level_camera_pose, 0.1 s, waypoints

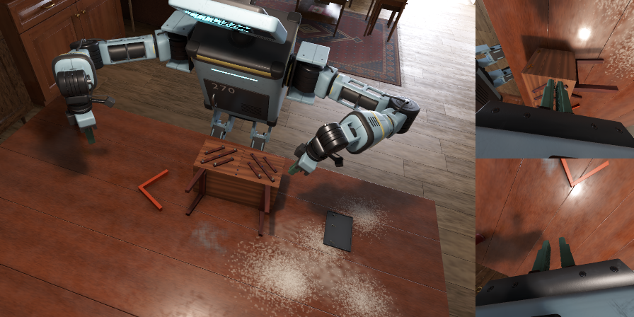R -406 783 792, 0 100 0, 51 1 -86, 18. L 263 817 737, -32 92 21, -41 6 -91, 6. Base. Camera 1019, 7 73 69, 100 -9 0
R399696448500600500551501414018 L566704434468592521459506409006 B500500500

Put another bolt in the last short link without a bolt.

L556708442449581529458506409000
